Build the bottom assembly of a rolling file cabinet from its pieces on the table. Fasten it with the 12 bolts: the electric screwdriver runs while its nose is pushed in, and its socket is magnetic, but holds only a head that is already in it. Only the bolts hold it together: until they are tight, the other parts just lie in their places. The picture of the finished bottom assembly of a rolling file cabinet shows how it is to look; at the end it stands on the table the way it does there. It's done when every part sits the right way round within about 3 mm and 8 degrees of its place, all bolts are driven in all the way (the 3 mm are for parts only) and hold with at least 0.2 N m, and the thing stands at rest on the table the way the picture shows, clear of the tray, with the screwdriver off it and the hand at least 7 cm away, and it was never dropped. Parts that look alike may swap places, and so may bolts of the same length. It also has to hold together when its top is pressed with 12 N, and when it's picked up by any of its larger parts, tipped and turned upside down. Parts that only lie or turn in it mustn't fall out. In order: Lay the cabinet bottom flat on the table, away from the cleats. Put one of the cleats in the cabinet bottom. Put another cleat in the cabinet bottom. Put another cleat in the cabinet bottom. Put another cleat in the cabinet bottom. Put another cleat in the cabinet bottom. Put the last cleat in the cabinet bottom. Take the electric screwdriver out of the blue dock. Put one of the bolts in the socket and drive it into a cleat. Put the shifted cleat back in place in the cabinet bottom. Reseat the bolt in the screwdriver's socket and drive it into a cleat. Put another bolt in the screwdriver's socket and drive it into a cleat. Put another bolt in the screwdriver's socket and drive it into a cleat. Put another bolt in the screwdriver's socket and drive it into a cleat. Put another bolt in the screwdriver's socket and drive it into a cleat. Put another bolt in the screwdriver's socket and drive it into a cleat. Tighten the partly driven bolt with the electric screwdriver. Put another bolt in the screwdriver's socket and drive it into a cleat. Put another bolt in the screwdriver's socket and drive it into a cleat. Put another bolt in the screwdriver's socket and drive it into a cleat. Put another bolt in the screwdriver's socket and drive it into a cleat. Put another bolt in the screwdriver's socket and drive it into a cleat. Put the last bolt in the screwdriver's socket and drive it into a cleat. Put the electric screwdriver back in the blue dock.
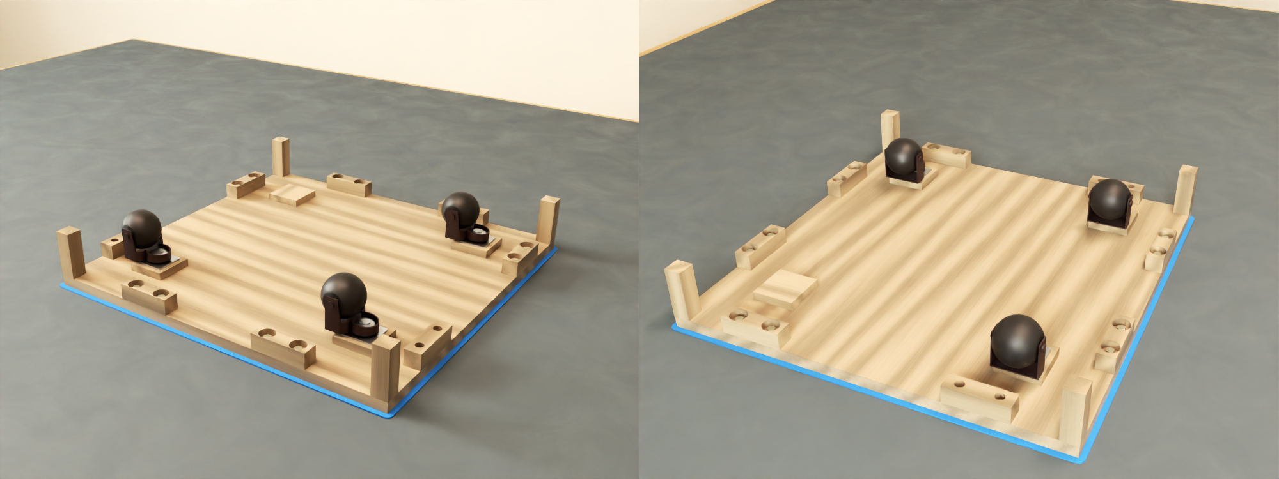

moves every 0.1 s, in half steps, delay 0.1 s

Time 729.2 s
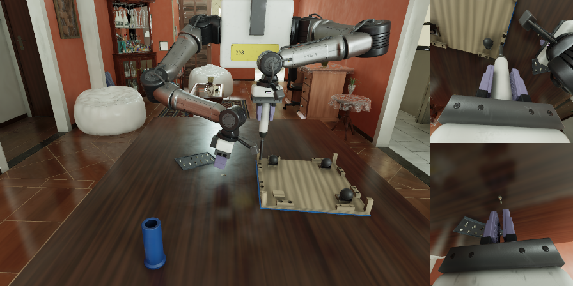C523 R509609453476597503484499401009e449545492 L547568466498600502400498500029e625503472

hold
hold
R500500500
hold
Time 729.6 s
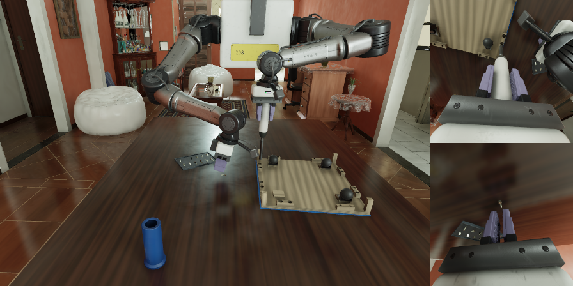C523 R509610453476597502484498401009e450546493 L547568466498600502400498500029e625503472

hold
hold
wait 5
R498502499
R499510497500502500500
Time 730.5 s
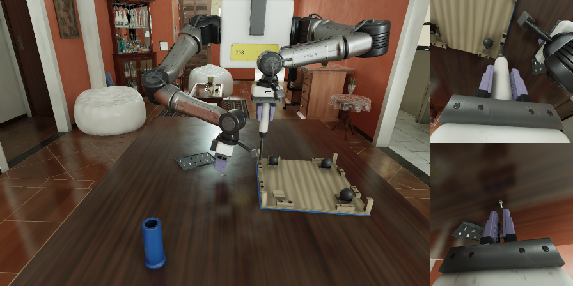C523 R509611453476597502484498401009e450546493 L547568466498600502400498500029e625503472

R499518497500504500500
R501518498
R500514500500502500500
R498510499
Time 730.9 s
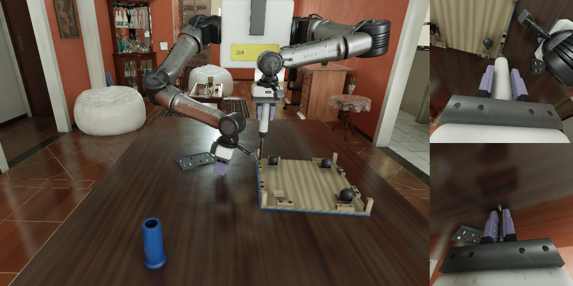C523 R509614453476597503482498402009e450547493 L547568466498600502400498500029e625503472

R498508499
hold
hold
R501500498500500500491
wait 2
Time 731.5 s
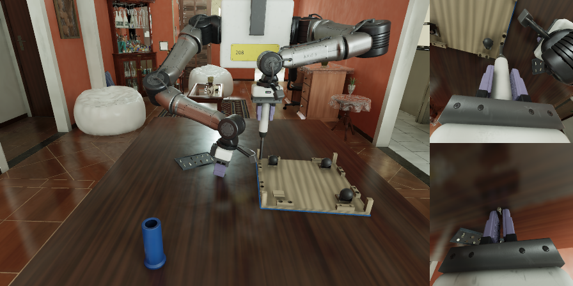C523 R509615453476597503482499402009e451548494 L547568466498600502400498500029e625503472

hold
hold
R500500500
hold
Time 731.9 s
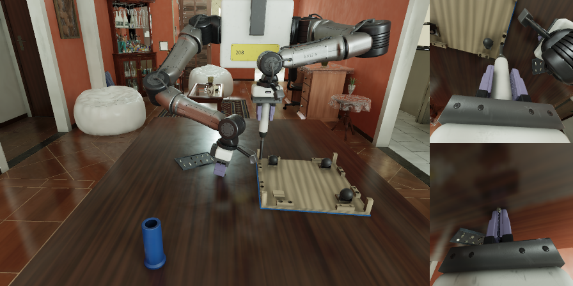C523 R509615452476597503482498402002e451548493 L547568466498600502400498500029e625503472

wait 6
R500498500
R500488500
R500476500
R500470500
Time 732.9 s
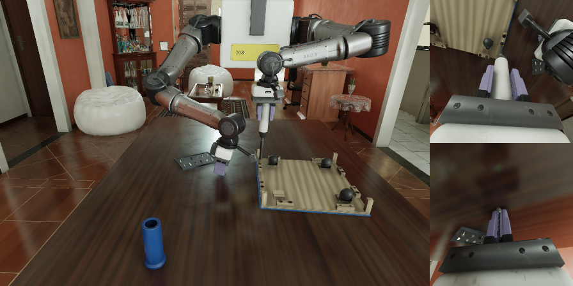C523 R509613453476597503482498402002e451547493 L547568466498600502400498500029e625503472

R499470502
R499480502
hold
hold
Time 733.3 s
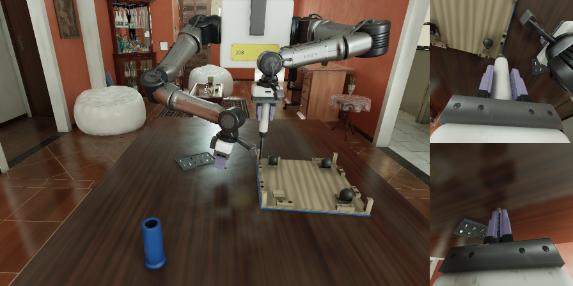C523 R508609453476597503482498402002e449545493 L547568466498600502400498500029e625503472

hold
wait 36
R501500498498500493500
R503498499497500484500
R501496498496500475500
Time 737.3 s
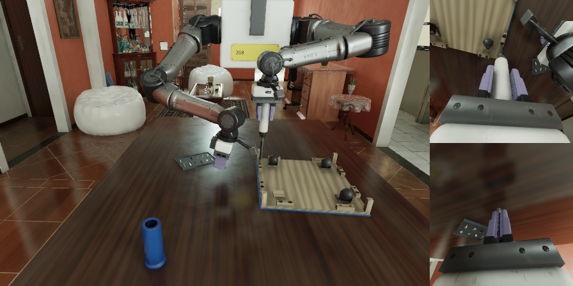C523 R509608453479598502482498402002e448545493 L547568466498600502400498500029e625503472

R501496498494500468500
R501494498493500464500
R503492499493500464500
R503492497493500464500
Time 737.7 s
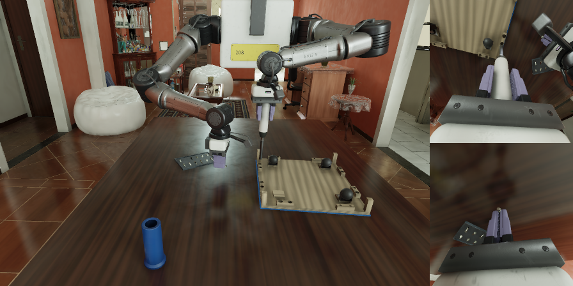C523 R509607452501600498481498402002e441546498 L547568466498600502400498500029e625503472

R505492498493498464500
R505492498493498464500
R505490498493500464500
R503490499494500462500
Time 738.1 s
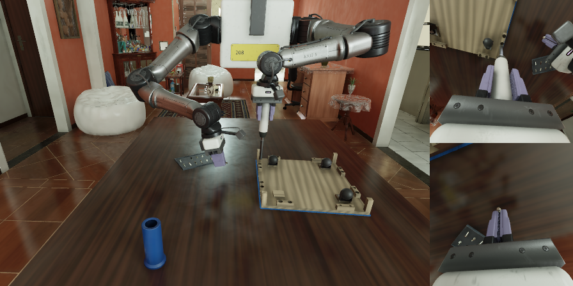C523 R510605452527596494482499402002e434547505 L547568466498600502400498500029e625503472

R503490499492500461500 L500496500
R503490499492500463500 L498478499
R504488499493500464500 L497456497
R505486498493500464500 L496430494
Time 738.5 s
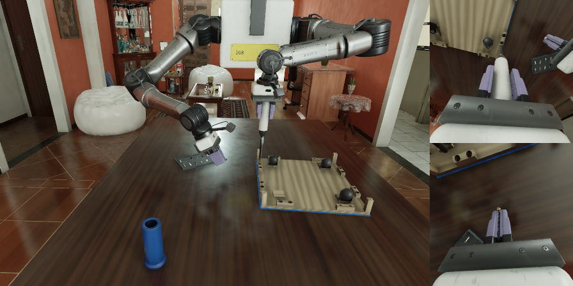C523 R510602452551585489481498402002e428548512 L546566466498600502400498500029e625502472

R503486497493500464500 L491414495e496446499
R501488498493500464500 L477418492
R500488500494500462500 L458436488
R499486502493500464500 L436464478
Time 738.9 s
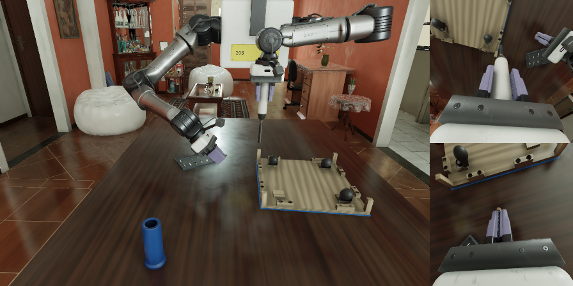C523 R510599452571569485481499402002e425551518 L543550464498600502400498500029e624493472

R499486502493500464500 L415482471
R500486500493498464500 L402492464
R501488498493500466500 L401492462e398500496
R501490498495500473500 L412494461
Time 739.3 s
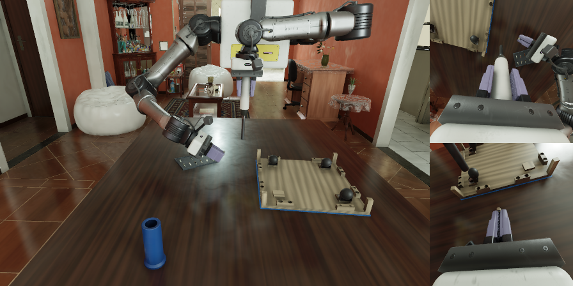C523 R510596452586548483482499402002e425556525 L526546458498600502400498500029e608492470

R501492498496500480500 L425496466
R500494500498500489500 L449504476
R500498500 L473510486
L494510494
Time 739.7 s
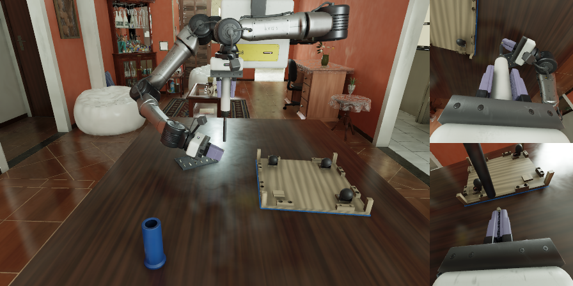C523 R509595452591536482481499402002e428561529 L512546453498600502400498500029e591493470

hold
L501500498
hold
hold
hold
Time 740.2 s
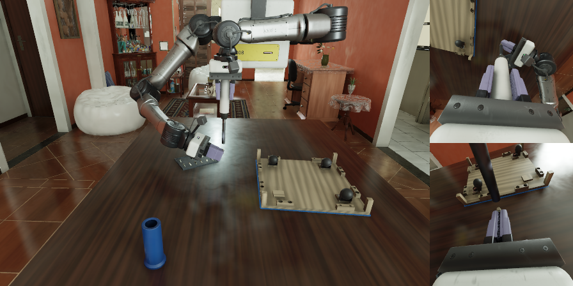C523 R509595452591536482481499402002e428561529 L512548452498600502400498500029e590494471

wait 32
L500502500
L502510501
L501518503
L499520502
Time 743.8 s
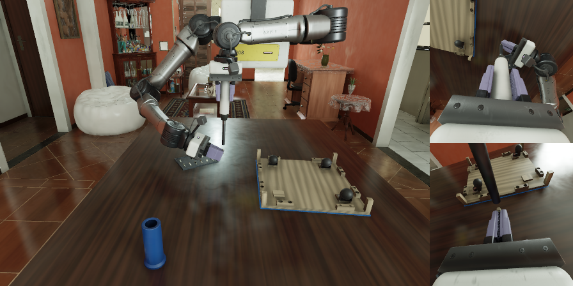C523 R509595452591536482481499402002e428561529 L512549452498600502400498500029e590494470

L497516501
R500498500 L498508499
hold
hold
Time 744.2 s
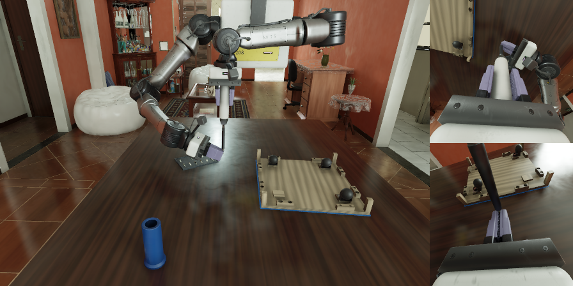C523 R510595452591536482481499402002e428561529 L512552452498600502400498500029e590497470

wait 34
L502500501
L502502501
L502504501
hold
L500502500
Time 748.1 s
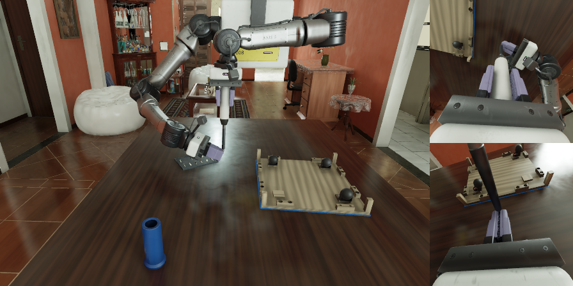C523 R510595452591537482481499402002e428561529 L512553453498600502400498500029e590497470

L500504500
R501500498501494498500
R501498498499488497500
R499496496499486497500
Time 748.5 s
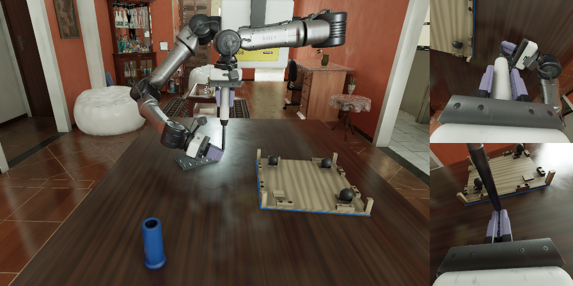C523 R510595452592536484484499401002e428561528 L512553453498600502400498500029e590497470

R499496497500486500500
R501498498500484500500
R501498498500484500500
R501498498501486498500
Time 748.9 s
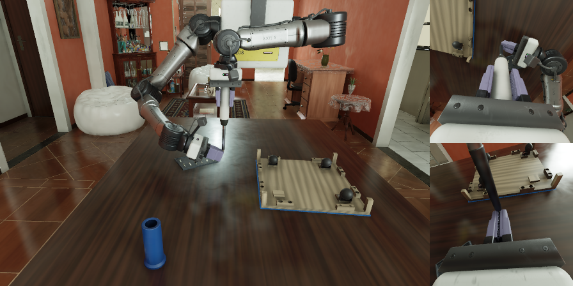C523 R510595451593536494494499400002e430561525 L512553453498600501400498500029e590497470

R499496497501486498500
R498498499500486500500
R500498500500486500500
hold
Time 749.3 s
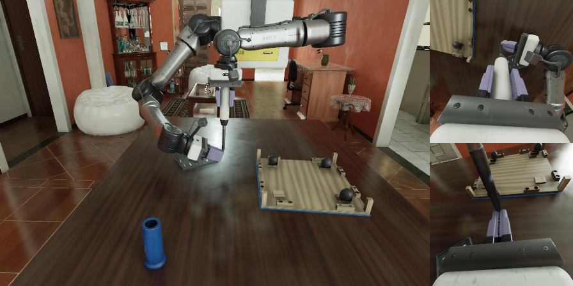C523 R510595451593537504504499400001e432561521 L512553453498600501400498500029e590497470

hold
R498498499
hold
hold
hold
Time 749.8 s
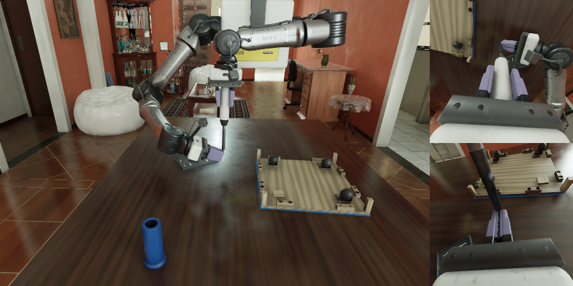C523 R510595451593536506507499400002e433560520 L512553453498600501400498500029e590497470

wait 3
R499498497501494498500
R499498497501490498500
R501498498500486500500
R501496498500486500500
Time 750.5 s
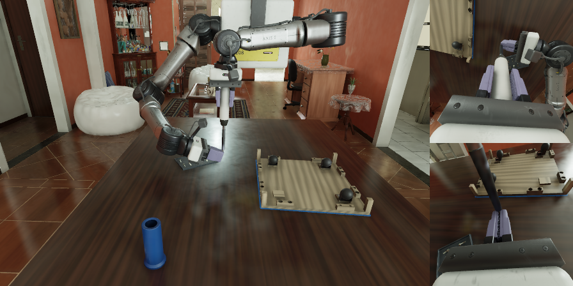C523 R510595451593536510511499401002e434560519 L512553453498600501400498500029e590497470

R501496498500486500500
R499498497500486500500
R499498497499484497500
R500498500501484498500
